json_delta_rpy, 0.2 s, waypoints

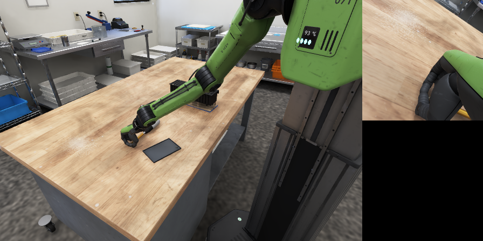R 383 -539 -1, 7 1 -100, 38 -93 2, 0, tips 17 39 105, 19 50 107, 7 44 64, -10 42 58. Base. Camera 570 203 606, -45 -71 -54, -84 54 0

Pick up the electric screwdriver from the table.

{"arm": {"position": {"x": 0.0, "y": 0.0, "z": 4.0}, "thumb": {"thumb_x": 0.0, "thumb_y": -2.0, "thumb_z": 0.0}, "index": {"index_x": -1.0, "index_y": 4.0, "index_z": 0.0}, "middle": {"middle_x": 0.0, "middle_y": 1.0, "middle_z": 3.0}, "ring": {"ring_x": 0.0, "ring_y": -1.0, "ring_z": 3.0}}}
